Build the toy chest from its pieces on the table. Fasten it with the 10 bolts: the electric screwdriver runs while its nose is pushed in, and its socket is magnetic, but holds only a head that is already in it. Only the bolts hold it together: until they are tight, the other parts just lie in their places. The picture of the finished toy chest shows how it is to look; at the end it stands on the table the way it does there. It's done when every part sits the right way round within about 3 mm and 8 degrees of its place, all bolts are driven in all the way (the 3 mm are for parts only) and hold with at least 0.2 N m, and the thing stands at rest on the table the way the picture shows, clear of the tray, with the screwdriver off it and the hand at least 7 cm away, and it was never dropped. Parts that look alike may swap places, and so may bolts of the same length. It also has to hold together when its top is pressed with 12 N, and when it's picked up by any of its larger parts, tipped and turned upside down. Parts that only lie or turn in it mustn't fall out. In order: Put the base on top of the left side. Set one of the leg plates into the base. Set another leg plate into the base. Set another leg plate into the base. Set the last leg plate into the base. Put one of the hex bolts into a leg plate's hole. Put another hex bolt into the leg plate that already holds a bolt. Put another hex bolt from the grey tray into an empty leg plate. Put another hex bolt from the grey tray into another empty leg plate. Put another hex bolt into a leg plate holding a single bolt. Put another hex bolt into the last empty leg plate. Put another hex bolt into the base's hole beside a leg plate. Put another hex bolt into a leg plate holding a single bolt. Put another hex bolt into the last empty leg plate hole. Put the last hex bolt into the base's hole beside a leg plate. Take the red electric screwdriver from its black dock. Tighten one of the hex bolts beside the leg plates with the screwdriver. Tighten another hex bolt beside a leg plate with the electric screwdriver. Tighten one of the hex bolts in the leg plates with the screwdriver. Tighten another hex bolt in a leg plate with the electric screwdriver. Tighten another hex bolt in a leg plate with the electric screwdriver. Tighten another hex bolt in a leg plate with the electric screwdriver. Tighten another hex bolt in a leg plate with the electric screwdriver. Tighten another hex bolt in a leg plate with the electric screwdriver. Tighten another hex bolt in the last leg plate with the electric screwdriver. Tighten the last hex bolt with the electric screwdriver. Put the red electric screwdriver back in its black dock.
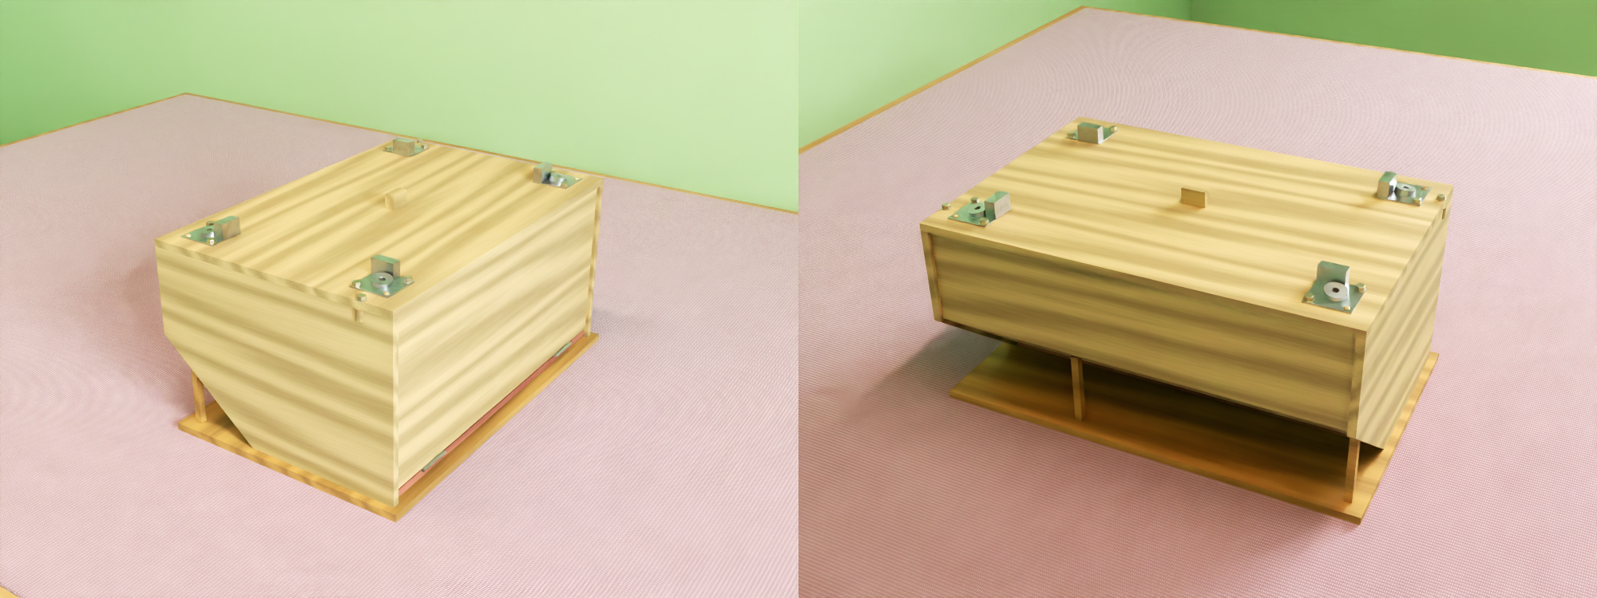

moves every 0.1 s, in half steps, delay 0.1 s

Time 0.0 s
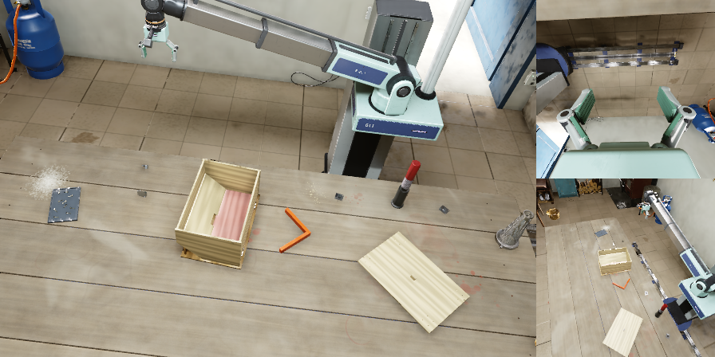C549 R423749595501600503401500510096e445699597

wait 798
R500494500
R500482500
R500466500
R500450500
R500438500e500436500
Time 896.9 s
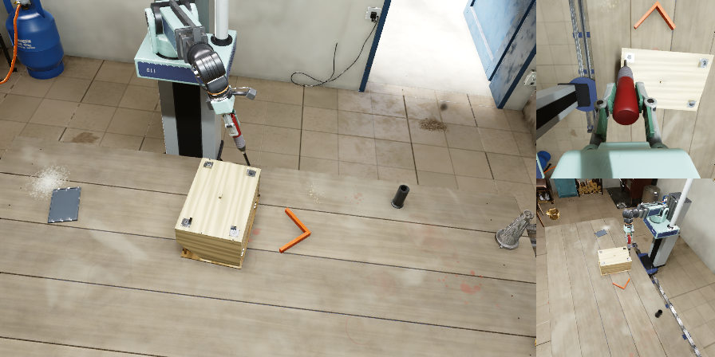C549 R493752516530595499492502400031e465703538

R499504498
hold
hold
hold
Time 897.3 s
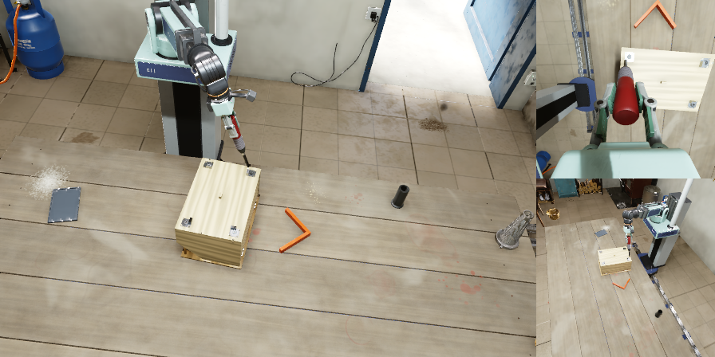C549 R493753516530596499492501400031e465704538

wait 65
R498500501
R497504502
R497508502
R498510501
R500508500
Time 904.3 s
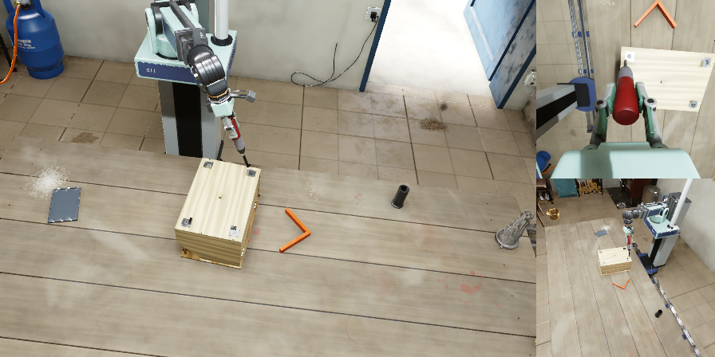C549 R492754516529596499492502400031e465705538

hold
R500502500
hold
R500502500
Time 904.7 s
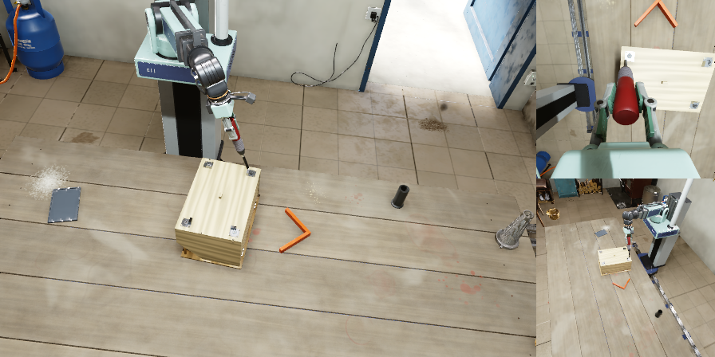C549 R492755516529596499492502400031e465706538

hold
hold
hold
hold
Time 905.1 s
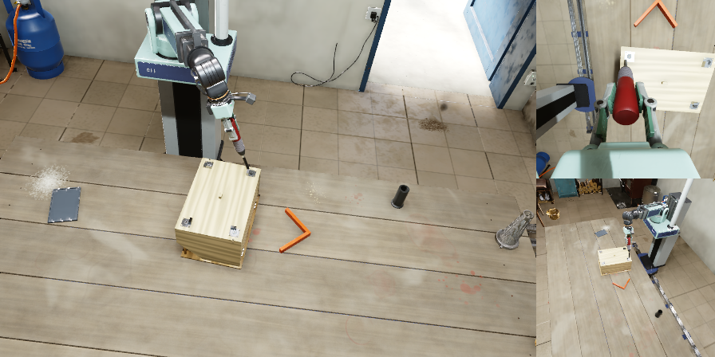C549 R493756516530595499492501400031e465706538

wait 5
R500498500503508500500
R500500500508520501500
R500500500513534501500
R500500500516542501500
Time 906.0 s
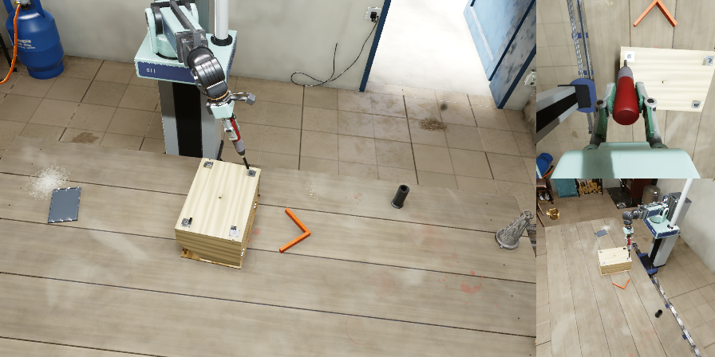C549 R493756516530595499487503401031e465707538

R500500500516544501500
R500500500516544501500
R502500499516544501500
R500500500517546500500
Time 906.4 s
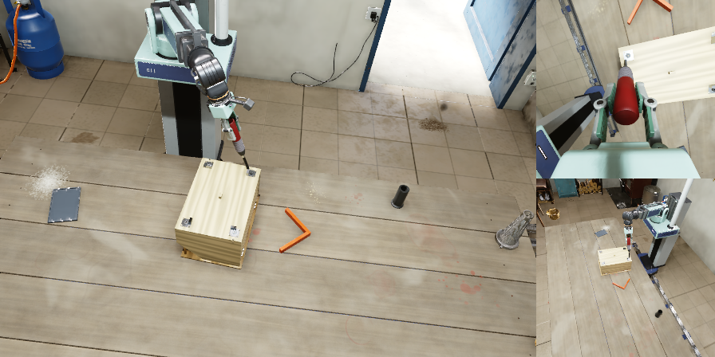C549 R493756515530595499460512409031e465706538

R501500502517546500500
R500502500514544500500
R500502500514544500500
R500502500514544500500
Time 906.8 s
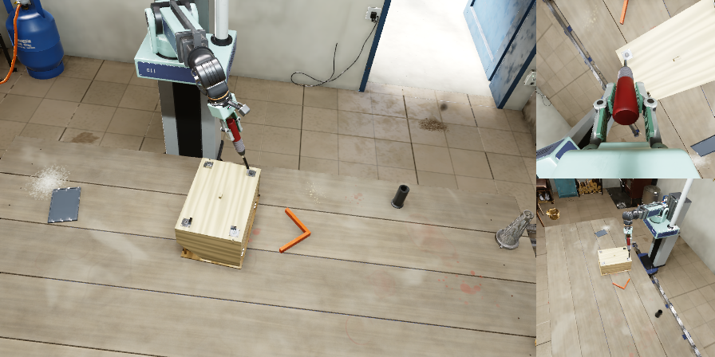C549 R493756515530595500438519424031e465707538

R500502500517544500500
R500502500517544500500
R502502499516544501500
R500502500516544501500
